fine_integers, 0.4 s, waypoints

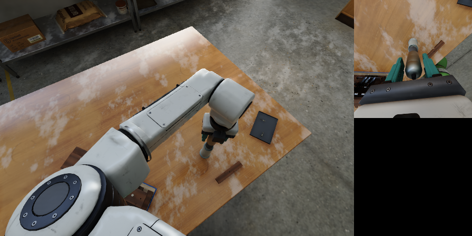R 691 36 191, 0 -1 -100, -29 -96 1, 50. Base. Head -8 62. Camera 506 186 717, 47 -7 -88, -14 -99 0
69055,3573,19054,31005,-4617,24,5003,0,0,0,-1406,10812

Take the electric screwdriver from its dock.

69084,3597,16817,30999,-4616,52,5004,-4,10,-1,-1414,10813
